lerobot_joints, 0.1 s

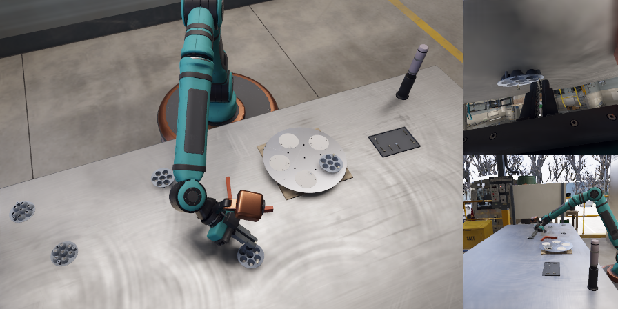R joints 3 22 99 65 60 -108, 880 134 35, 28 77 -58, -94 35 1, 6. Base. Camera 1384 87 1046, -63 -1 -78, -2 100 0
{"j1.pos": 2.8, "j2.pos": 21.9, "j3.pos": 99.4, "j4.pos": 64.9, "j5.pos": 59.9, "j6.pos": -108.2, "grip.pos": 6, "forward.pos": 0.0, "left.pos": 0.0, "turn_left.pos": 0.0}

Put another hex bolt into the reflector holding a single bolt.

{"j1.pos": 2.8, "j2.pos": 22.1, "j3.pos": 99.6, "j4.pos": 65.2, "j5.pos": 59.8, "j6.pos": -108.6, "grip.pos": 0, "forward.pos": 0.0, "left.pos": -0.1, "turn_left.pos": 0.0}
